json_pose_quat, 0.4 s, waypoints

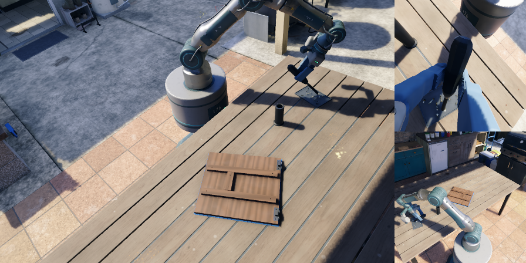R 473 252 884, -42 -31 -85, -59 81 0, 29. Base. Camera 1053 -800 1770, -57 40 -72, 69 71 -15
{"arm": {"position": [0.473, 0.252, 0.884], "rotation": [0.258, 0.300, -0.914, 0.086], "gripper": 0.029}, "base": [0.000, 0.000, 0.000]}

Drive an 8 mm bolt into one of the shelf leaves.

{"arm": {"position": [0.460, 0.257, 0.880], "rotation": [0.244, 0.234, -0.939, 0.062], "gripper": 0.000}}
